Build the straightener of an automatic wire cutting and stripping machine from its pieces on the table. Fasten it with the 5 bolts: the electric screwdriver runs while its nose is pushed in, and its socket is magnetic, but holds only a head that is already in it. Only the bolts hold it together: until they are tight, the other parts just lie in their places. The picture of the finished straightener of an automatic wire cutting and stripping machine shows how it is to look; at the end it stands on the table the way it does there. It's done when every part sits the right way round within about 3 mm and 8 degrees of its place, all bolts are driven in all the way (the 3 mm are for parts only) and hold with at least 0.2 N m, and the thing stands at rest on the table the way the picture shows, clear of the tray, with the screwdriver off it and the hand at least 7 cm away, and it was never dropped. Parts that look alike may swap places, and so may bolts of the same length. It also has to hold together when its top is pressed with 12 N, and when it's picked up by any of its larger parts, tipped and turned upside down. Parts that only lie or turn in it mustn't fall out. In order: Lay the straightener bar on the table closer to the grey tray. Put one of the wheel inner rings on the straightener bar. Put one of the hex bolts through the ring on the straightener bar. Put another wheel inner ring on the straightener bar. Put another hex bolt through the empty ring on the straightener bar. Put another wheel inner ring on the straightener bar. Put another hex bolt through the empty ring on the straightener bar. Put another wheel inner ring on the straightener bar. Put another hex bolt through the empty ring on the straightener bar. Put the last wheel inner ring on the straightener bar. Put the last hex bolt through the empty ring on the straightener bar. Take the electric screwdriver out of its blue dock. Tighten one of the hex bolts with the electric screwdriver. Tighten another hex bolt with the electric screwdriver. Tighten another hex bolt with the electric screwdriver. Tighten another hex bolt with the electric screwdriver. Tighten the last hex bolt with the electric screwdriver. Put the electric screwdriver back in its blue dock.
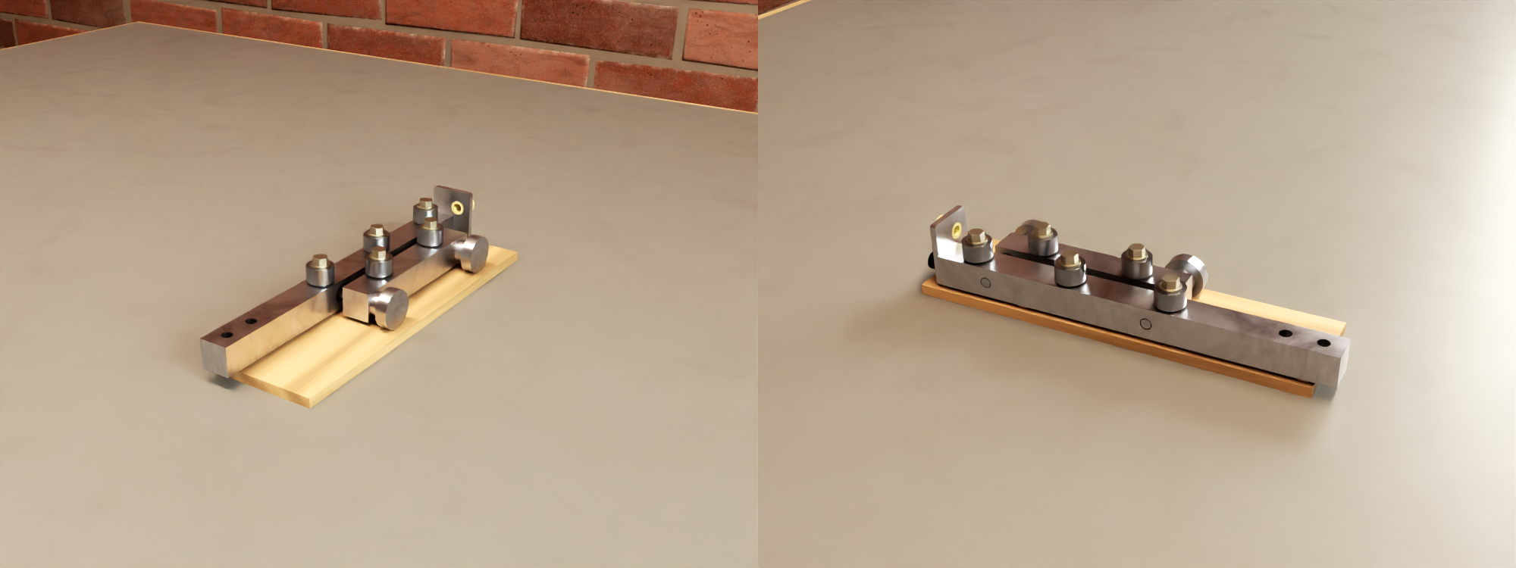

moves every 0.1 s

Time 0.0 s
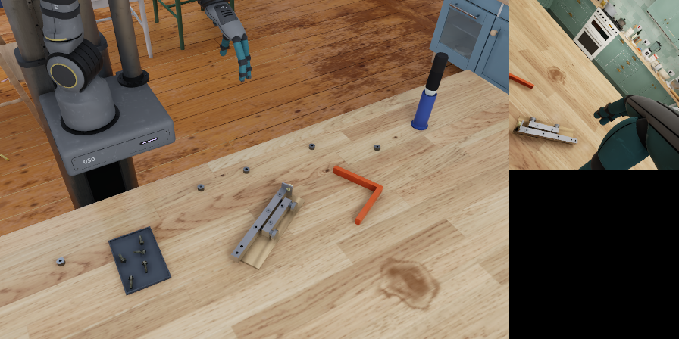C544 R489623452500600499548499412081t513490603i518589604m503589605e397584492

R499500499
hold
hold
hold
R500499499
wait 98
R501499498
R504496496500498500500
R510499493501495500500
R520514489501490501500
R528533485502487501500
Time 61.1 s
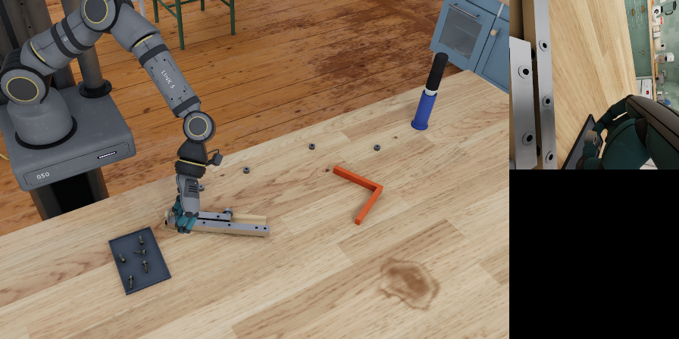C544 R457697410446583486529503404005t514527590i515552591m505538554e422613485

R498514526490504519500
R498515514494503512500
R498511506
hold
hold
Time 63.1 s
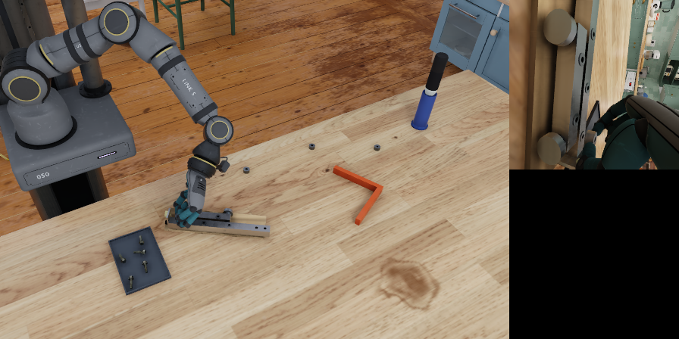C544 R455701416431570482525499403005t514527590i515552591m505538554e427622489

R498503498
R498503499
R499503499
hold
R500502499
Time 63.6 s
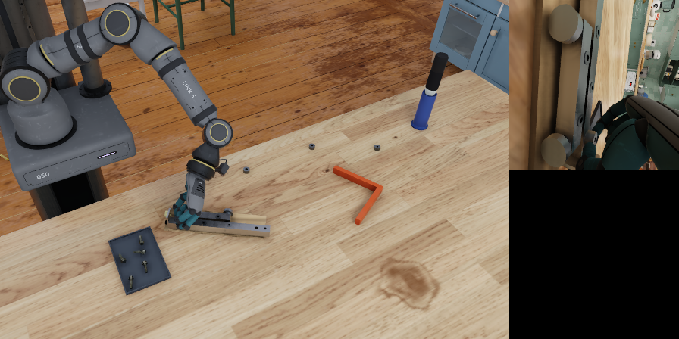C544 R455703416431570482525499403005t514527590i515552591m505538554e427623489

R500502499
hold
R499502499t500502500i500499500
R499499499t501500500i500500501
Rt500499500i500501500
hold
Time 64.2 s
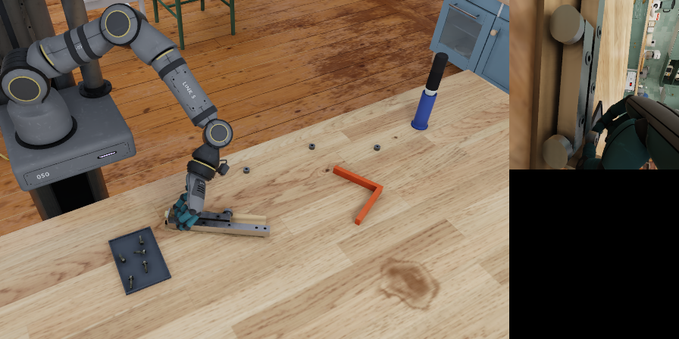C544 R455703416432571482525499403006t514526590i515553592m505538554e427623489

hold
hold
hold
Rt500499500i500501500
hold
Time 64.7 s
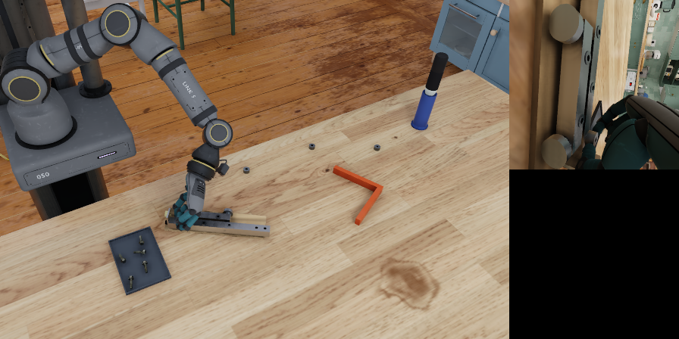C544 R455703416431571482525499403008t514525590i515554591m505538554e427623489

Rt500497501i499503500
Rt500498500
Rt500498500m500499504
Rt500499500i500501500m500499506
Rm500499506
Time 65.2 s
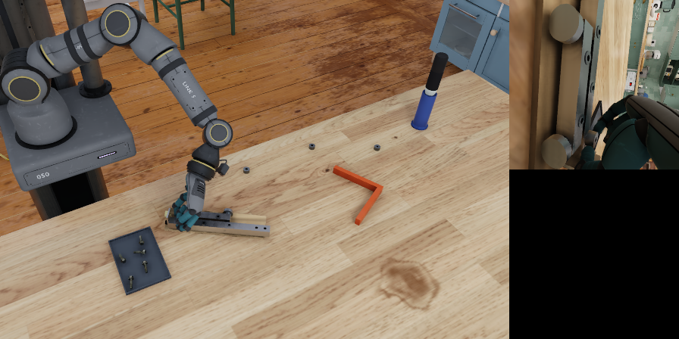C544 R455703416431571482525499403011t514523590i514556591m505537558e427623489

Rm500500505
hold
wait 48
R499498500
R499491499500499500500
R499484499502497499500
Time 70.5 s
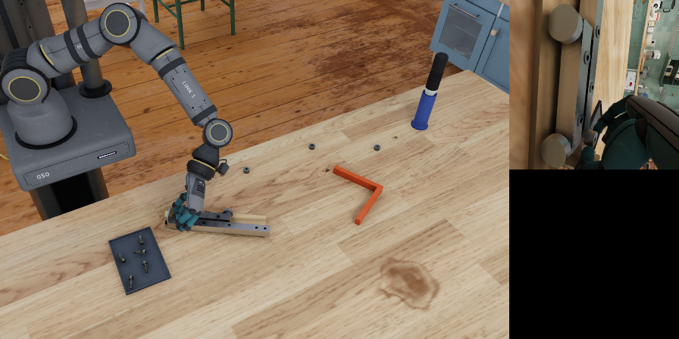C544 R455702416431570482525499403011t514523590i514557591m505537562e427623489

R496480497506491497500
R493481495510484494500
R489485493514477492500t500503500i500498500m500500499
R487490492517473491500i500497499m500500497
R486494491518471490500t500504499
